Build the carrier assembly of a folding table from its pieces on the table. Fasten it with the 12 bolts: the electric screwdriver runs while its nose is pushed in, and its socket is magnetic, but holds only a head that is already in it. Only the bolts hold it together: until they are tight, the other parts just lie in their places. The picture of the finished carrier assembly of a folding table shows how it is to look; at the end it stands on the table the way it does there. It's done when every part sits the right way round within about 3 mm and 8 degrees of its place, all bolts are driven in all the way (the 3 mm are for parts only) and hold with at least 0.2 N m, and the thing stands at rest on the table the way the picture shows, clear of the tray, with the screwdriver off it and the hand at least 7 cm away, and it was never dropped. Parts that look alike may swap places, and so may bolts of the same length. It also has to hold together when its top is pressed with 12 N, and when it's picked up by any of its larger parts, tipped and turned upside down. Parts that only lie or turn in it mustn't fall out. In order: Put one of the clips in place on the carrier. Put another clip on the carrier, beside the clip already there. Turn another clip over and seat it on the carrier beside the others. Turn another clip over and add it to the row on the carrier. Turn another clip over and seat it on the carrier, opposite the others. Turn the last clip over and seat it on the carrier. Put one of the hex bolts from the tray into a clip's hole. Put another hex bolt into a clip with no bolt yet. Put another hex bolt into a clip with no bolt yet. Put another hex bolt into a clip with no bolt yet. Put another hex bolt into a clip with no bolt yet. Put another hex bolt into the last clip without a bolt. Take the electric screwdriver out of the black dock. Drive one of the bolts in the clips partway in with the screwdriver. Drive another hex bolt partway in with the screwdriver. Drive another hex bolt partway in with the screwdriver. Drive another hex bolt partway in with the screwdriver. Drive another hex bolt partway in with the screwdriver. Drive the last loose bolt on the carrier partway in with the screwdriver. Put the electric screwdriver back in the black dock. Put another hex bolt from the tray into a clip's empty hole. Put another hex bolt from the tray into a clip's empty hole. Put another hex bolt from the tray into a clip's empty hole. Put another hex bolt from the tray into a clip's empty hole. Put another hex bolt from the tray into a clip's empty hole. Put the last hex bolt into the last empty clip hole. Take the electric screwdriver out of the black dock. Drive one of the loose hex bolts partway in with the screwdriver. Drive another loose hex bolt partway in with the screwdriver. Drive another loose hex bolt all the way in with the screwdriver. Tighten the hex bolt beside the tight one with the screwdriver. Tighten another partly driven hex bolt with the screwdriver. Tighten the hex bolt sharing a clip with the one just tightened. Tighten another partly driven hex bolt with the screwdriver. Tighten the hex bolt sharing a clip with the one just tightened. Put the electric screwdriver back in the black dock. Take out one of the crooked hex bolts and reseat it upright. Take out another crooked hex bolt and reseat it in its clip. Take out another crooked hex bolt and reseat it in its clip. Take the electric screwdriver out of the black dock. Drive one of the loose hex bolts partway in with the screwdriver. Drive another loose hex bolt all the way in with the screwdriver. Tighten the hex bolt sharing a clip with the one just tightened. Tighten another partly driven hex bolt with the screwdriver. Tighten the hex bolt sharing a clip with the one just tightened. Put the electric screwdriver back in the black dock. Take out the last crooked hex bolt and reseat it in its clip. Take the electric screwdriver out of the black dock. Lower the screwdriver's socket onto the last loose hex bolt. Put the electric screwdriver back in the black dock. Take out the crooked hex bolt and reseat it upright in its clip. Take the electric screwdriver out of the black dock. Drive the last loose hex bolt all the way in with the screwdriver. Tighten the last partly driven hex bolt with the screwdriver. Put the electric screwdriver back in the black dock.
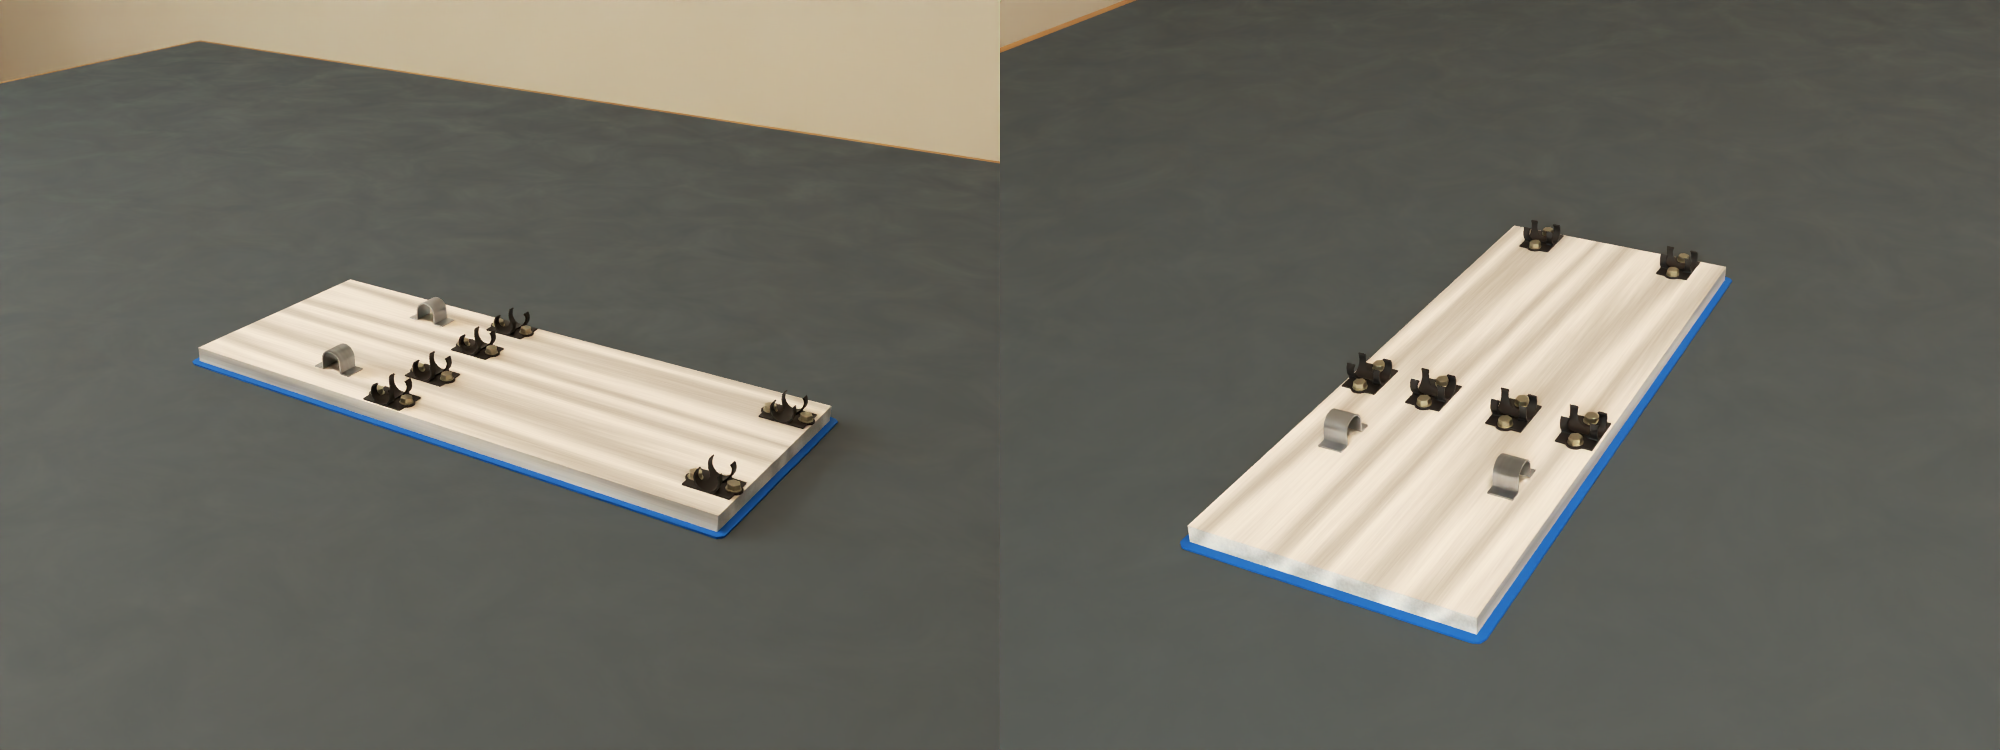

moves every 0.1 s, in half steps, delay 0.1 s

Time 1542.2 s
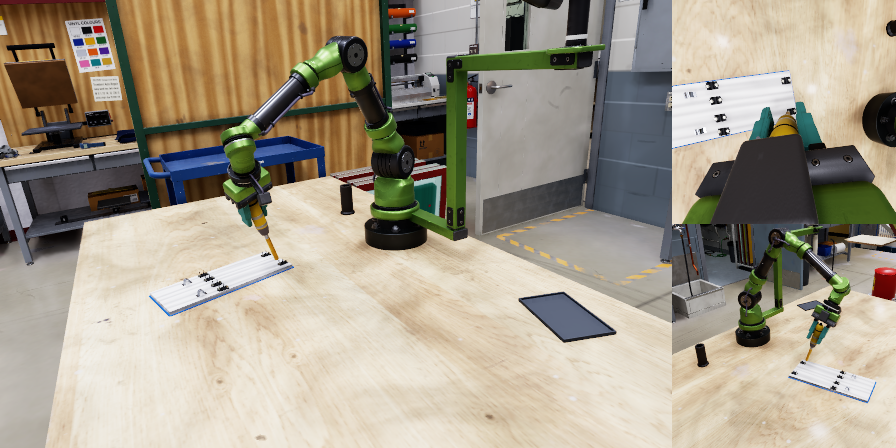C520 R444584508490588547575476561034e506495519

R519494509479500525500
R516496508481500521500
R512498506486500515500
R508498504493498507500
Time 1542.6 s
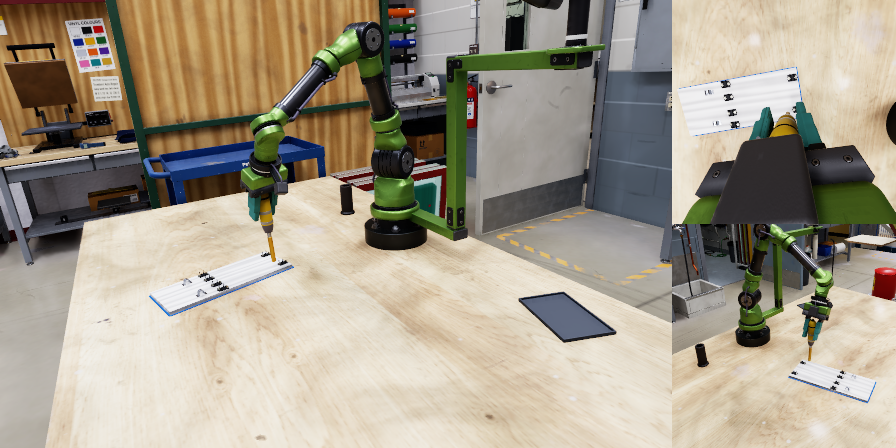C520 R447583509475590534577497563034e515490528

R504500502498500504500
hold
hold
R499498498
hold
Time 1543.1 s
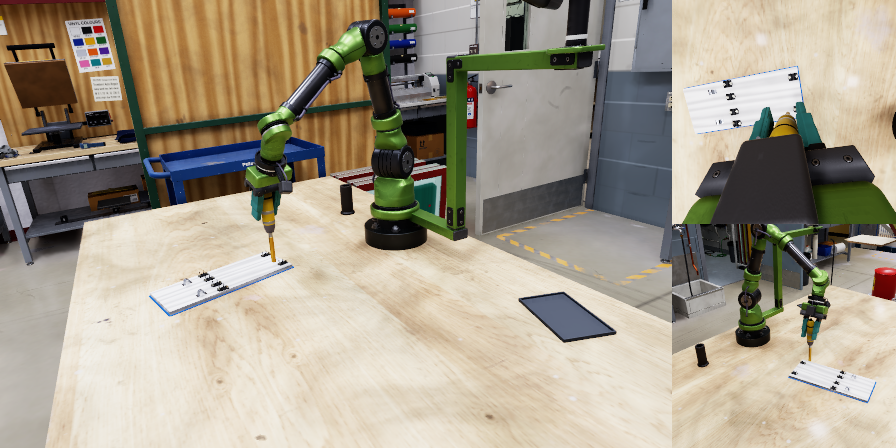C520 R448583510473590534577499563034e516490529

R500498500
hold
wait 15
R502500503
R509500509
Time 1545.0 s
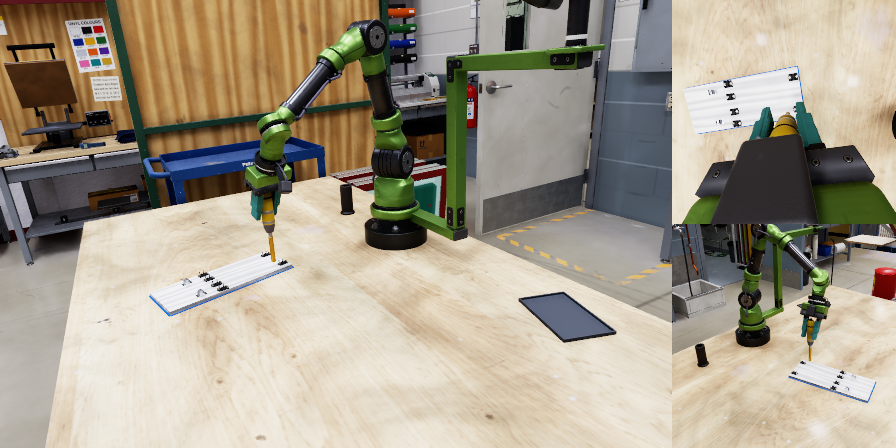C520 R448583510473590534577499563034e516490530

R515500517
R518500522
R520500525
R518500522
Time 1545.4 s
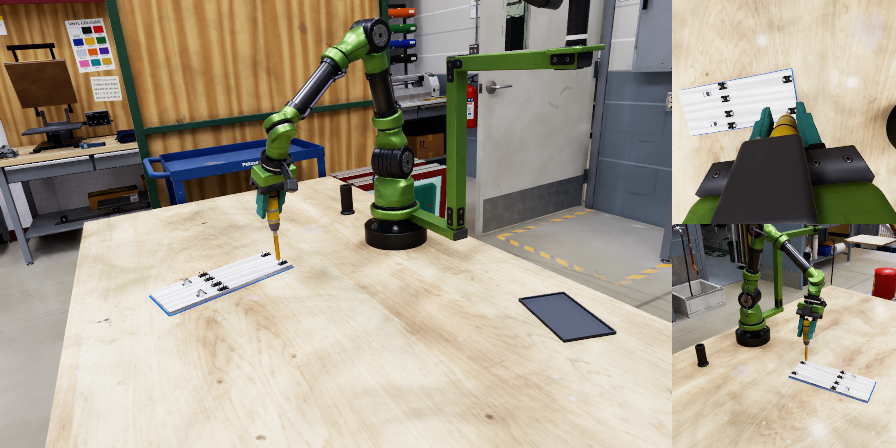C520 R452584514473590534577499564034e519489533

R512500513
R506498505
hold
hold
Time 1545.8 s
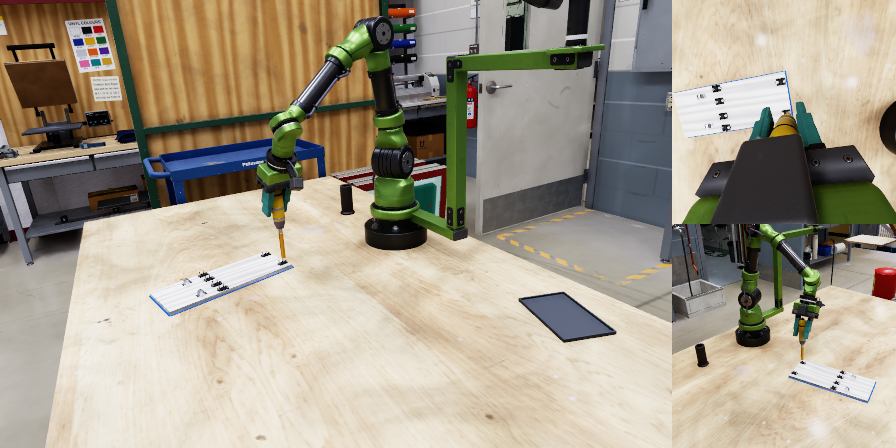C520 R453584516473590534577499563034e520488535

hold
R500500500
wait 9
R500500500500498500500
R501502502500496500500
R502502503500496500500
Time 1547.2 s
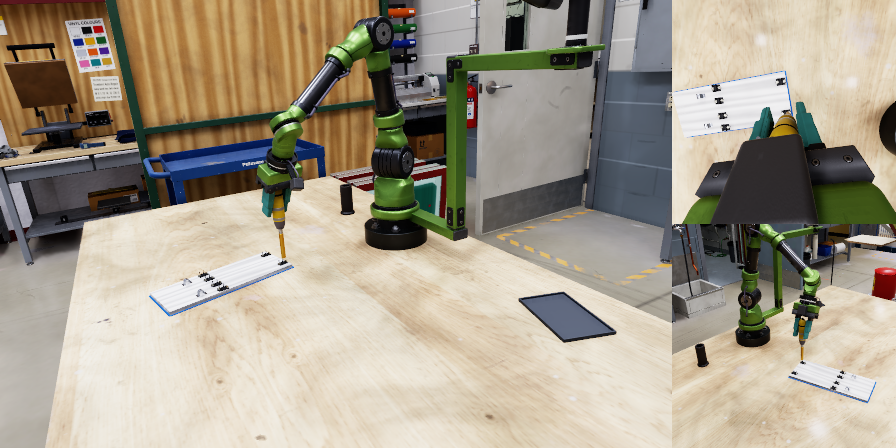C520 R453584516473590533576499565034e521488535

R502504503500496500500
R501504502
R501504502500498500500
R500504500
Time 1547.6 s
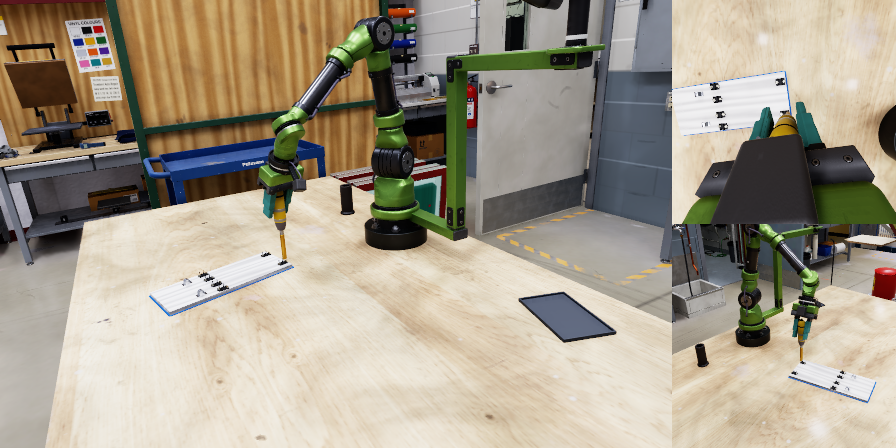C520 R454585517472590533575499566034e521488536

R500504500
R502504499
R502506499
R502506499
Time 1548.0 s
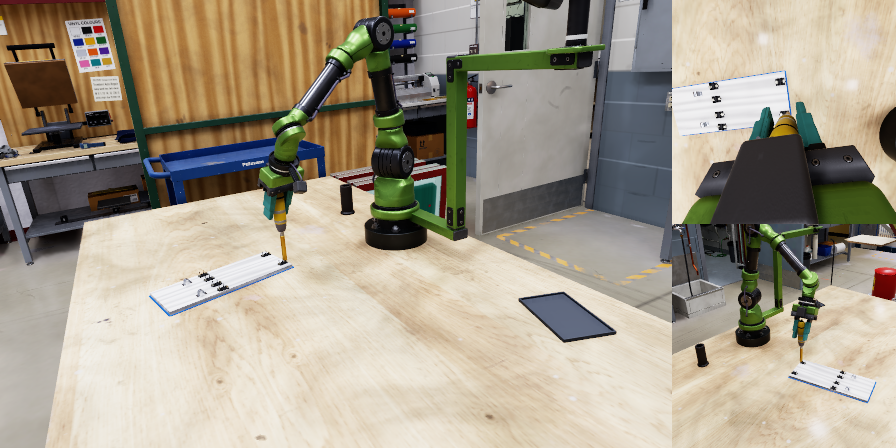C520 R454586517472590533575499566034e520488535

R500508500
R500510500
R500510500
R502510503
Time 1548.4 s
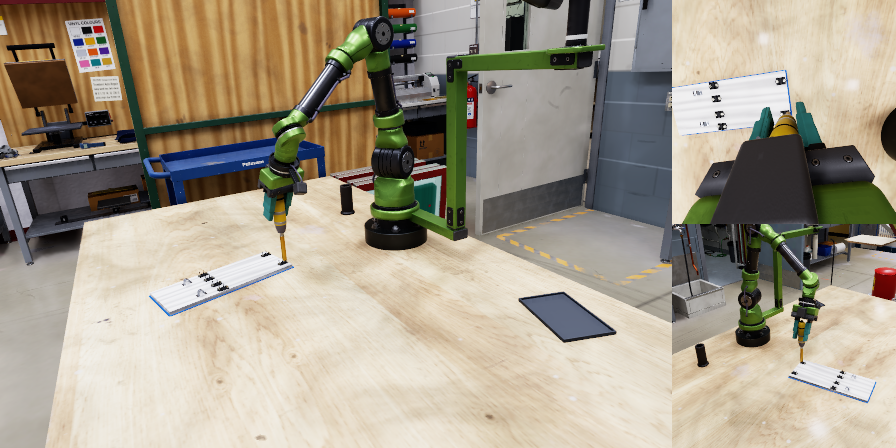C520 R454587516472590533575499566034e520488535

hold
R501504502
R500502500
hold
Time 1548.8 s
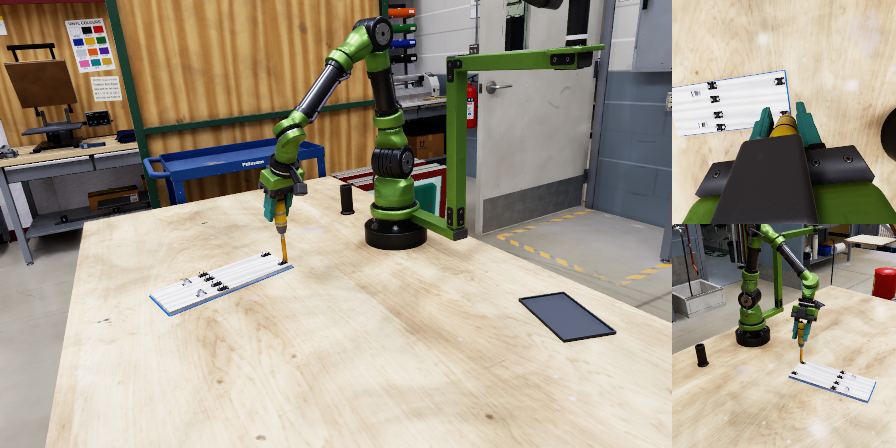C520 R454587517472590533575499566034e520488535

R500502500
hold
hold
hold
